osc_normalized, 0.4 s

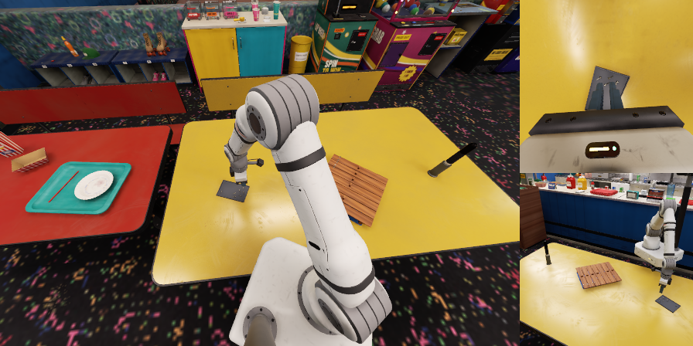R 362 414 91, 2 -4 -100, -88 -48 0, 11. Base. Head 22 55. Camera -10 178 785, 53 22 -82, 38 -92 0

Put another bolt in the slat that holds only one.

[-0.156, 0.206, -0.116, 0.157, 0.081, 0.000, 0.80, 0.000, 0.000, 0.000, 0.000, 0.000]
